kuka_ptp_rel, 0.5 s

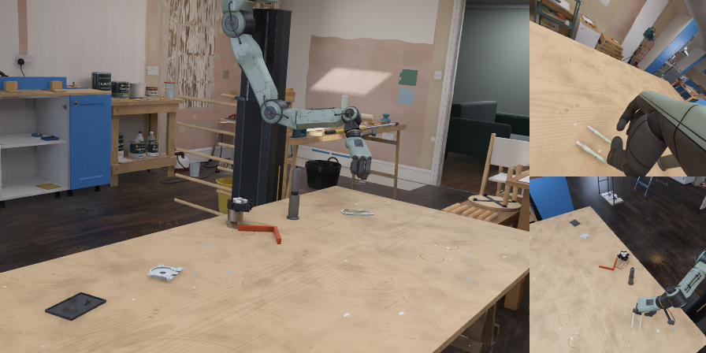R joints -103 24 75 -31 -78 56, 26 635 132, 1 0 -100, 67 74 1, 4, tips 22 40 128, 24 73 130, 8 52 90, -14 48 80. Torso joints 746. Base. Camera 1992 1700 615, -77 -60 -22, -63 78 7

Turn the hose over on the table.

PTP_REL {A1 0.15, A2 -0.25, A3 -7.51, A4 -1.08, A5 6.70, A6 4.05}
GRIP(4.1)
